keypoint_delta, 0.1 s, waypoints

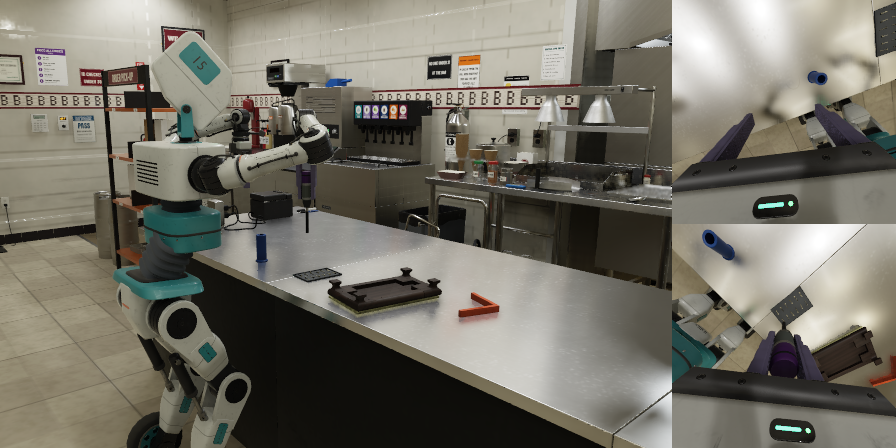R -100 296 1921, 1 100 0, 98 0 -18, 33. L -372 296 2243, 0 100 0, 42 0 -91, 114. Base. Camera 588, 0 20 98, 100 0 0

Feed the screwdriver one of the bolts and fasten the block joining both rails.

R500499500532500494467500506 L500500500 B500500500
